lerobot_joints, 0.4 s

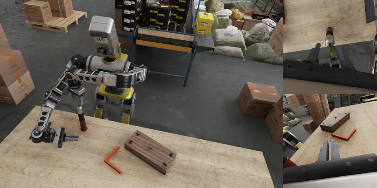R joints 53 22 -48 50 -54 92 -95, 492 -61 145, -33 92 -21, 94 34 0, 7. L joints 114 -6 -93 90 -67 85 72, 317 -116 273, 0 0 -100, -38 -93 0, 52. Torso joints 389. Base. Camera 1074 384 1077, -75 -11 -65, -20 98 7
{"right_j1.pos": 53.2, "right_j2.pos": 22.3, "right_j3.pos": -48.2, "right_j4.pos": 50.4, "right_j5.pos": -54.4, "right_j6.pos": 92.3, "right_j7.pos": -94.9, "right_grip.pos": 6, "left_j1.pos": 113.6, "left_j2.pos": -5.8, "left_j3.pos": -92.9, "left_j4.pos": 90.1, "left_j5.pos": -66.5, "left_j6.pos": 84.7, "left_j7.pos": 72.1, "left_grip.pos": 47, "t1.pos": 388.5, "forward.pos": 0.0, "left.pos": 0.0, "turn_left.pos": 0.0}

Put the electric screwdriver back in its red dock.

{"done": true}
